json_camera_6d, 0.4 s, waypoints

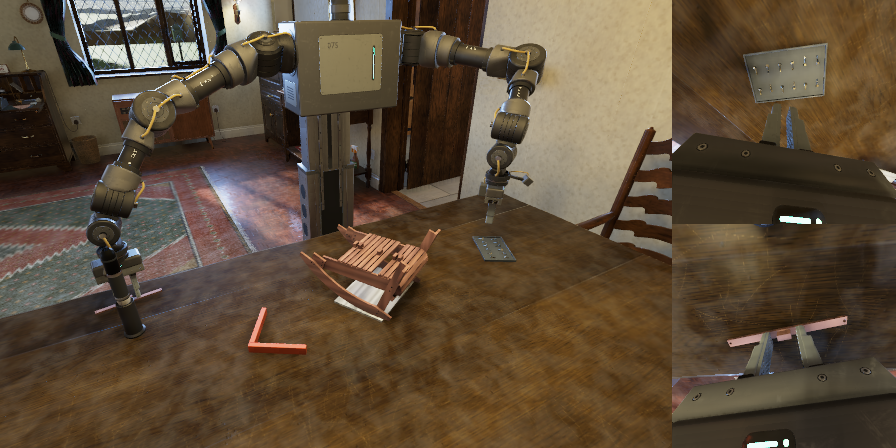R -562 193 1021, 2 88 47, -81 29 -51, 34. L 485 -17 1189, 2 88 47, -40 43 -81, 10. Base. Camera 657, -2 -88 -47
{"right": {"position": [-0.562, 0.193, 1.021], "rotation": [0.583, 0.369, -0.724, -0.812, 0.289, -0.507], "gripper": 0.034}, "left": {"position": [0.485, -0.017, 1.189], "rotation": [0.916, 0.171, -0.363, -0.400, 0.435, -0.807], "gripper": 0.010}, "base": [0.000, 0.000, 0.000]}

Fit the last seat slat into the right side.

{"right": {"position": [-0.563, 0.194, 1.020], "rotation": [0.583, 0.370, -0.724, -0.812, 0.288, -0.507], "gripper": 0.000}, "left": {"position": [0.485, -0.017, 1.189], "rotation": [0.916, 0.171, -0.362, -0.400, 0.435, -0.807], "gripper": 0.010}, "base": [0.000, 0.000, 0.000]}
